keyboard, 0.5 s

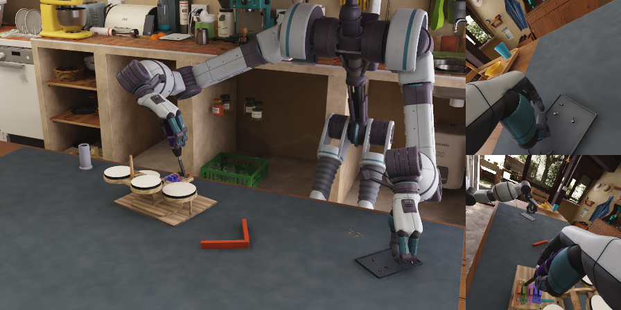R -180 595 1626, 24 97 -5, 59 -18 -79, 24, tips 21 35 153, 33 78 154, 8 82 154. L 427 758 1198, -3 100 -3, -4 3 100, 0, tips 24 -45 133, 27 -72 135, 8 -54 93. Base. Camera 1547, 0 37 93, 100 0 0

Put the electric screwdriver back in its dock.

R> a2 k4 q16 x15 thumb 0 -1 0 middle 0 1 0
